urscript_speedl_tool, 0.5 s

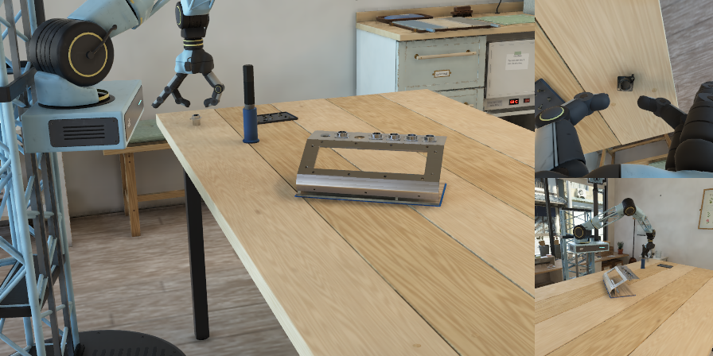R -233 521 2376, 0 100 0, -98 0 17, 42, tips 0 -34 158, 30 123 159, 0 32 160, -30 125 157. Camera 579, -1 31 95, 100 3 0

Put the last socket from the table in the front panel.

speedl(in_tool([0.023, 0.006, 0.067, 0.00, 0.00, 0.00]), a=5)
rq_move(184)
set_thumb([0.000, 0.000, 0.000])
set_index([0.000, 0.000, 0.000])
set_middle([0.000, 0.000, 0.000])
set_ring([0.000, 0.000, 0.000])
